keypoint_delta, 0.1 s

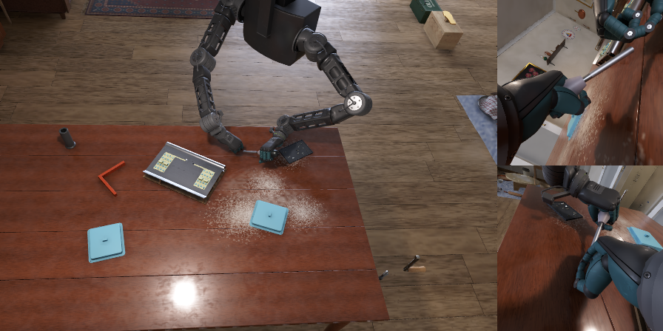R 47 1408 1146, 13 96 24, 88 0 -48, 0, tips 18 38 106, 20 51 108, 7 44 66, -10 41 59. L 190 1372 1022, -5 73 -68, 70 51 50, 0, tips 36 -63 103, 20 -35 72, 5 -34 71, -9 -31 65. Base. Camera 1419, 6 80 59, 100 -8 0

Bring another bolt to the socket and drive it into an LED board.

R500495499497500501505500497t500503499i500497499m500500500r500500500 L500499500500501500500501500t499498499i501490485m500488487r499488487 B500500500
